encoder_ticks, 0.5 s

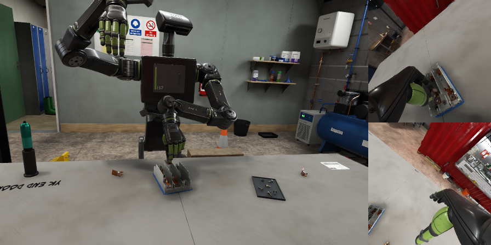R joints 102 39 -54 92 -110 109 -137, 515 -217 469, 0 0 -100, 100 0 0, 96, tips 15 -12 123, 21 106 124, 4 106 125, -13 107 122, -28 104 102. L joints 53 7 -75 102 16 -105 84, 445 -40 81, -1 0 -100, -98 -18 0, 0, tips 15 -37 124, 16 -56 126, 7 -45 65, -10 -42 58, -21 -41 53. Torso joints 404. Base. Camera 1237 -176 441, -94 22 -25, 21 98 6
3206,2497,1430,3095,800,3284,492,96,15,-12,123,21,106,124,4,106,125,-13,107,122,-28,104,102,2646,2131,1200,3207,2232,854,3009,0,15,-37,124,16,-56,126,7,-45,65,-10,-42,58,-21,-41,53,404,0,0,2048

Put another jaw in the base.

3209,2495,1431,3091,801,3285,490,96,15,-12,123,21,106,124,4,106,125,-13,107,122,-28,104,102,2641,2131,1183,3193,2226,864,3032,0,16,-44,122,17,-49,123,6,-45,65,-11,-42,58,-21,-40,54,402,0,0,2048
